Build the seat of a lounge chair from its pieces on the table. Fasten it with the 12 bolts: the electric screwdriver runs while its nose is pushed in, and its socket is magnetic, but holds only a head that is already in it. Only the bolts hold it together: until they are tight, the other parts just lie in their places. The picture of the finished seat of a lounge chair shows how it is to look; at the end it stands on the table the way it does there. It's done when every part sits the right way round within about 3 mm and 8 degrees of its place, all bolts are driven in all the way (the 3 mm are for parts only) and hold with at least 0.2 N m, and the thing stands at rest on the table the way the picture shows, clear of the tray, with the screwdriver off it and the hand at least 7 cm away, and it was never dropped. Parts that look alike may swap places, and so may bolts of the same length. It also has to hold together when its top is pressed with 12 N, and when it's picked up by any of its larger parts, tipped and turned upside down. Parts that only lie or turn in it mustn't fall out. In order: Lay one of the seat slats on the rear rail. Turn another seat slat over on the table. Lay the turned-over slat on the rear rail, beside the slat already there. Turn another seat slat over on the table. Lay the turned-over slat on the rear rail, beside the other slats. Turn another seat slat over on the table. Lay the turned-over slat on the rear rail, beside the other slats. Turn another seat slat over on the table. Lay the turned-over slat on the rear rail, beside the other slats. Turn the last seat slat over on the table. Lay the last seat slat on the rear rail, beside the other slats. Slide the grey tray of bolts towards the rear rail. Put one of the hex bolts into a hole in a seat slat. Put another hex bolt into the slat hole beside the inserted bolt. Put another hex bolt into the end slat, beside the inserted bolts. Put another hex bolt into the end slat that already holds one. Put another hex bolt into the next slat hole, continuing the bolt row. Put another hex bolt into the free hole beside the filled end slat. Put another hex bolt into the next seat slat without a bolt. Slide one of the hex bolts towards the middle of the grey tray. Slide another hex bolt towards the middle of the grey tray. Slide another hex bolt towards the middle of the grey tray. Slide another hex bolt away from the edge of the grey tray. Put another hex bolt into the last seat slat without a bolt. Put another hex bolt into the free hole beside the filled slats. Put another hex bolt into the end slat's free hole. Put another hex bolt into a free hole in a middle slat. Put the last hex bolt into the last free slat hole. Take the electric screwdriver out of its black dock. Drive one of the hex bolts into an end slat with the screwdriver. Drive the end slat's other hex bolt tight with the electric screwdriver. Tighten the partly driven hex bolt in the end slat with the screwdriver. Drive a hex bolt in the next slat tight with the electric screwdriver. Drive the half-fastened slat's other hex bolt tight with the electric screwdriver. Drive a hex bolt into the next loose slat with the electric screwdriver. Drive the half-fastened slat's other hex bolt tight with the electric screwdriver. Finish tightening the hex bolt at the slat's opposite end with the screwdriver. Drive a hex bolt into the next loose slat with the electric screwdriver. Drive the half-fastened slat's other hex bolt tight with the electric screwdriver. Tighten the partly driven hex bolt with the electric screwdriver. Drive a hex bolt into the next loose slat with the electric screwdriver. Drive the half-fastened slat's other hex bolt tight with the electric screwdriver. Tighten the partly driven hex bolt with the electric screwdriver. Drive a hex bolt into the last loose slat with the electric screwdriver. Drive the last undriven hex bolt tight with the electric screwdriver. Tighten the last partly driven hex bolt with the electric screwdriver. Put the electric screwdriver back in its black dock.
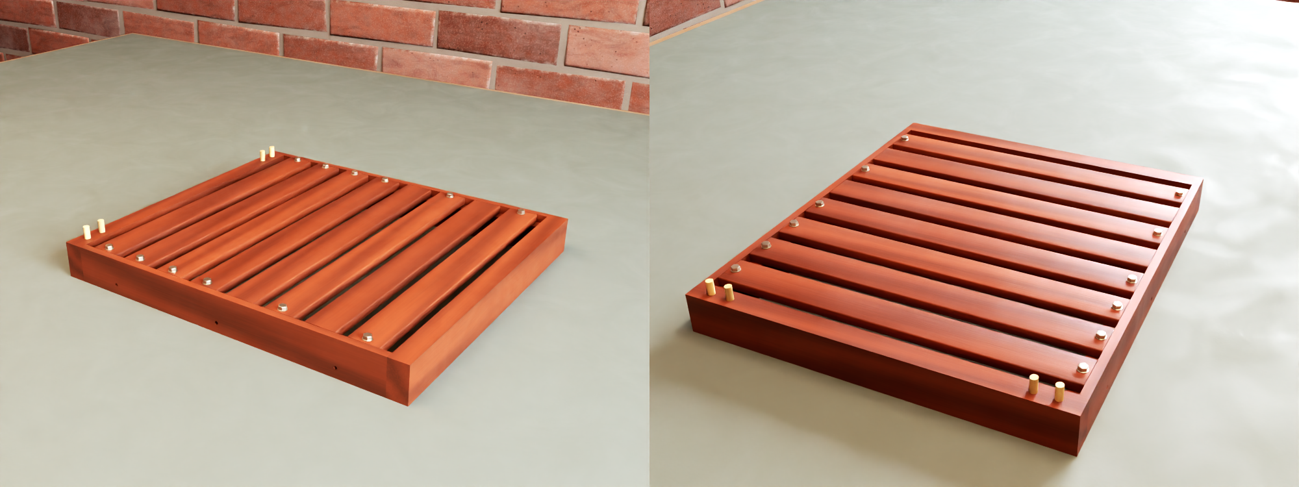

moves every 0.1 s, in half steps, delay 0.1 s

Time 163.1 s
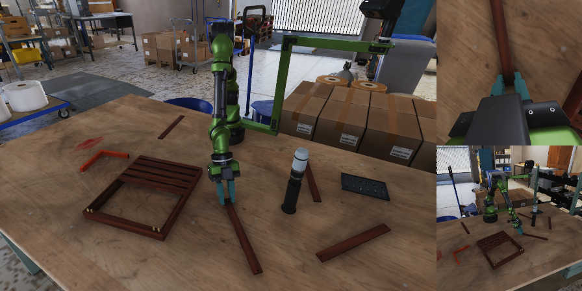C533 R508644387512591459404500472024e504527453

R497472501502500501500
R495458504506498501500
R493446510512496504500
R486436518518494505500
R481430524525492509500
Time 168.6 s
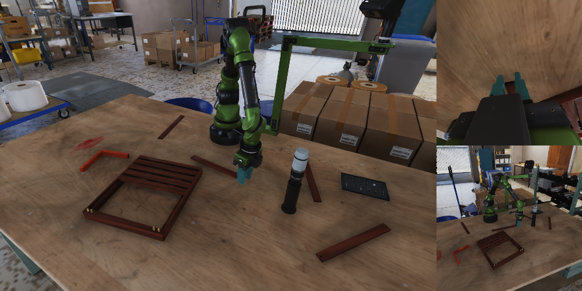C533 R523640408494600504434500425025e515525457

R499526502495498493500
R500516500496500495500
R500508500
hold
hold
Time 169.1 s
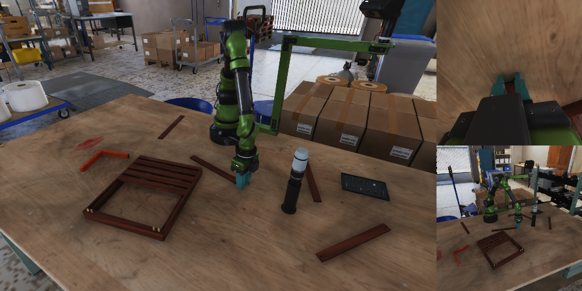C533 R523646408500600500434500425024e513526454

hold
hold
R500500500500500500516
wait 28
R500494500
R500488500
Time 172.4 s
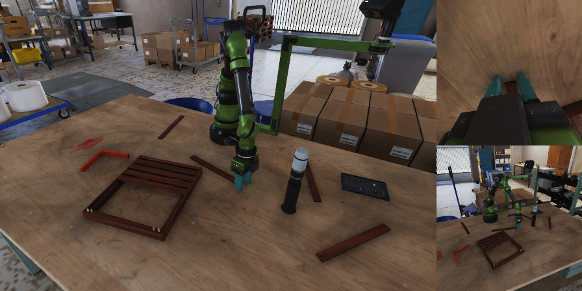C533 R523646408500600500434500425040e513526454

R499480502
R495472504
R483460511
R470452518
R455448528
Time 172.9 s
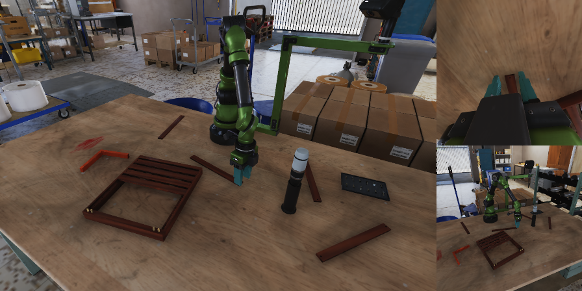C533 R521639410500600500434500425040e512523460

R443448540
R437454550
R438464557
R444476558
R451486553
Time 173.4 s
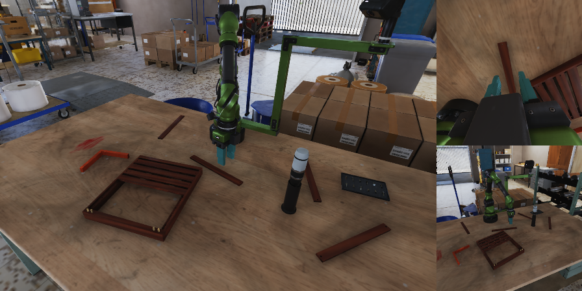C533 R506626421500600500434500425040e509516479

R466494538
R480500525
R491500513
R495500504
hold
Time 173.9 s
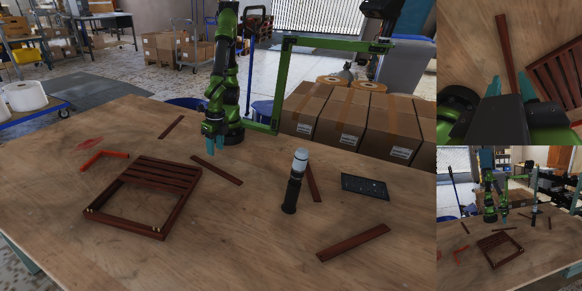C533 R498624431500600500434500425040e510515488

hold
hold
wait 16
R500504500500500500497
R498514499
R498528499
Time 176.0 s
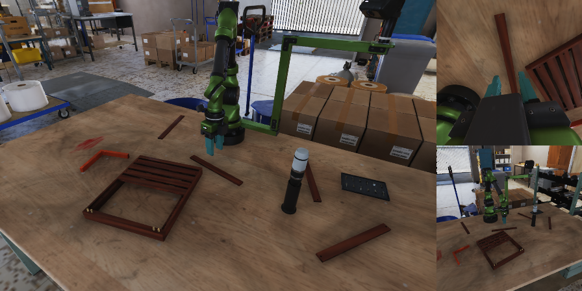C533 R497624431500600500434500425040e510515488

R500546500
R502560501
R502564501
R503556499
R502542501
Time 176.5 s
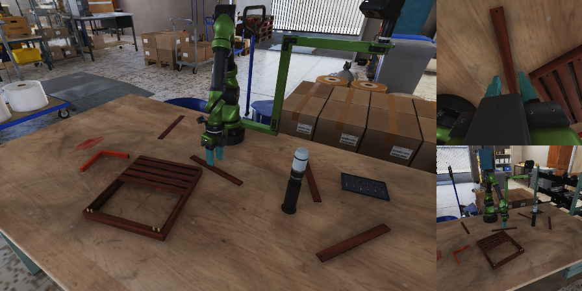C533 R497638431500600500434500425040e506517476

R500530500
R500518500
R500508500
hold
R500500500
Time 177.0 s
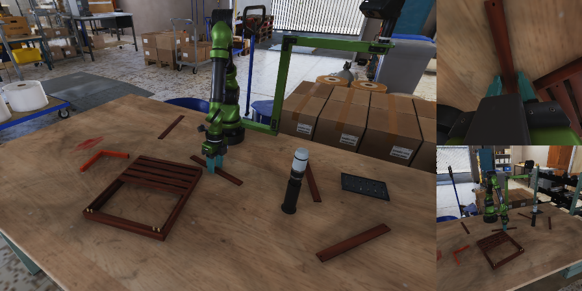C533 R497645431500600500434500425037e504520468

R500500500500500500497
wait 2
R500500500500500500497
R500500500500500500497
hold
R500500500500500500497
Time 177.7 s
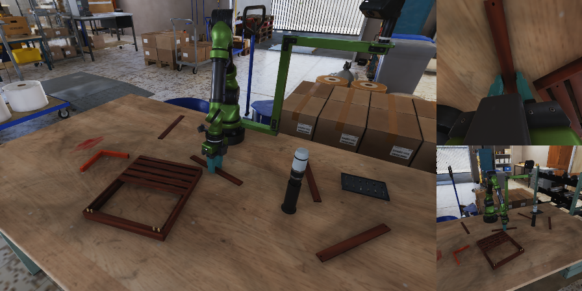C533 R497645431500600500434500425031e504520468

hold
R500500500500500500497
hold
R500500500500500500497
hold
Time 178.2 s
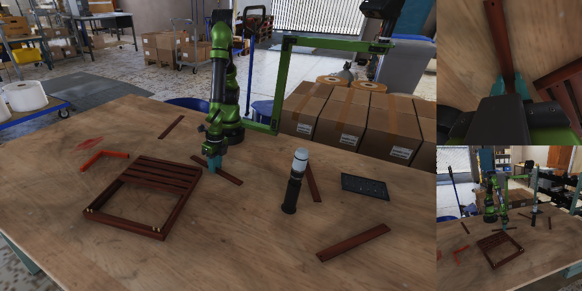C533 R497645431500600500434500425024e504520468

R500500500500500500497
hold
R500500500500500500497
hold
R500500500500500500497
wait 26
R500494500
R498486499
R498474499
R496464498
R490454490500498500500
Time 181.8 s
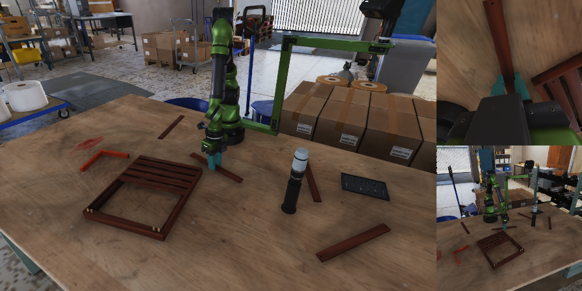C533 R497641431500600500434500425024e505518471

R481448481500494500500
R469452465501490498500
R457458450501488498500
R442462439501486498500
R427468436498484499500
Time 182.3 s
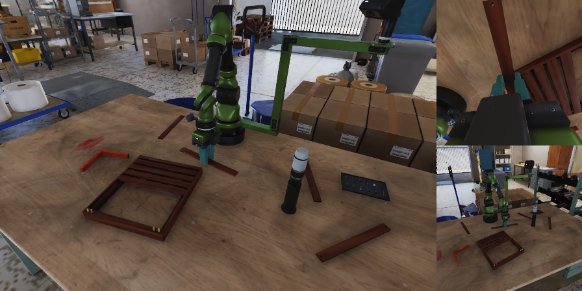C533 R489628421501600500441501420024e505517476

R420476437498482499500
R418482438498482499500
R416486441498482499500
R416488446498482499500
R411494450498482499500
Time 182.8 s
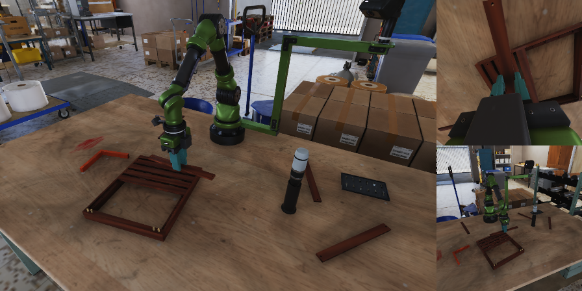C533 R466622404503600500455501411024e495522465

R409502454498484499500
R415506464500486500500
R428508473499488502500
R450508483497492501500
R472508489497494501500
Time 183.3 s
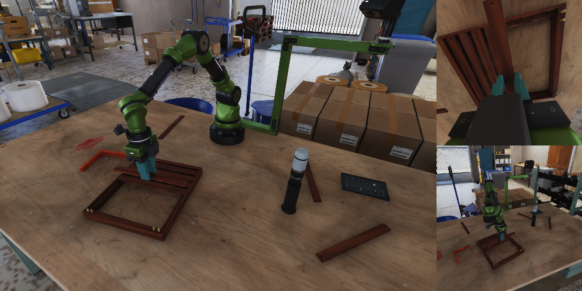C533 R444623394503600500468501405024e481533454

R487504495e499506493
hold
hold
hold
hold
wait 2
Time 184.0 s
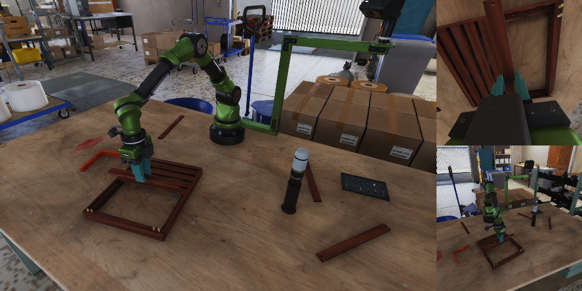C533 R441623393503600499470500405024e480535453

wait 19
R500502500
R501512503
R502526505
R499542506
R498552504
R499544502
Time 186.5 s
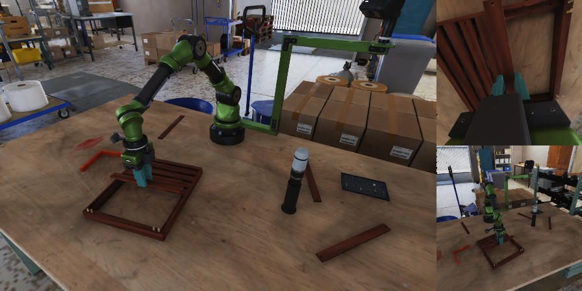C533 R441631394503600499470500405024e479537452

R499532502
R497518501
R497510501
R497506501
R497504501
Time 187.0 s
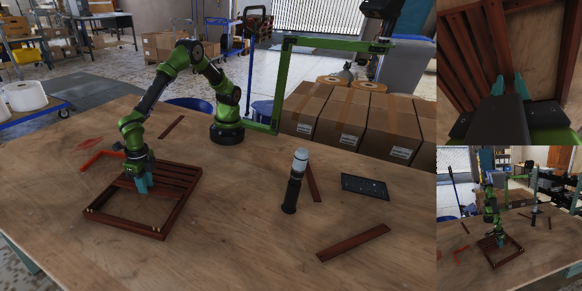C533 R441637395503600499470500405024e477539450

R497504501501500503500
hold
R497502501501500503500
R497502501502500505500
R500502500
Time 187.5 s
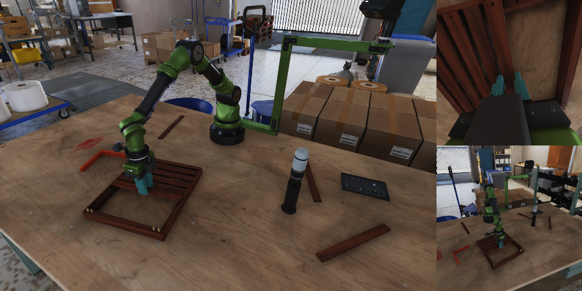C533 R440638395501600500470500405024e477540450

R500500500
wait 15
R500500500500500500506
hold
hold
hold
hold
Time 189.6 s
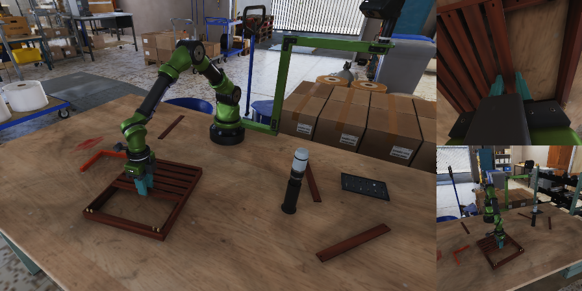C533 R440638395500600500470500405030e478540449

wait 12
R501502498
hold
R498500499
R498500499500500500497
R500500500500500500497
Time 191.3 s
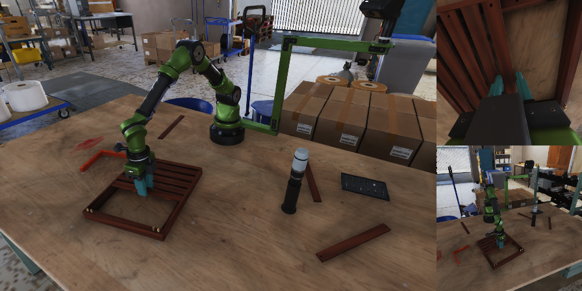C533 R440639394500600500470500405030e478540449

hold
hold
R500500500500500500497
hold
R500500500500500500497
